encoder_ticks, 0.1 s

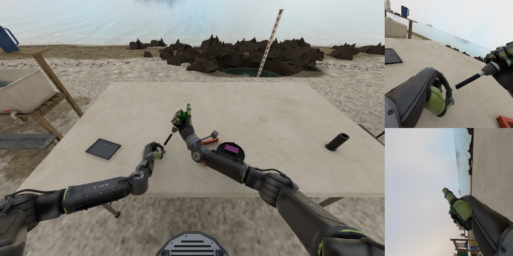R joints 44 12 -72 72 75 39 100, 579 86 220, 19 68 71, 97 -2 -24, 0, tips 68 94 80, 22 47 83, 6 36 71, -12 35 71, -28 43 74. L joints 38 48 -81 112 -30 -62 160, 510 146 41, 64 -56 -52, -72 -68 -14, 0, tips 18 -41 106, 19 -53 107, 7 -45 63, -10 -43 56, -22 -42 51. Torso joints 380. Base. Head 0 45. Camera 104 1 591, 71 0 -71, 0 -100 0
2549,2180,1231,2862,2898,2490,3190,0,68,94,80,22,47,83,6,36,71,-12,35,71,-28,43,74,2480,2596,1125,3326,1708,1344,3866,0,18,-41,106,19,-53,107,7,-45,63,-10,-43,56,-22,-42,51,380,0,0,2048,2048,2560

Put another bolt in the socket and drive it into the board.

2549,2181,1232,2864,2900,2487,3188,0,64,96,80,22,47,81,5,38,70,-12,36,68,-28,43,72,2480,2596,1125,3326,1708,1344,3866,0,19,-45,104,20,-49,104,7,-44,63,-10,-43,56,-22,-42,51,380,0,0,2048,2049,2560
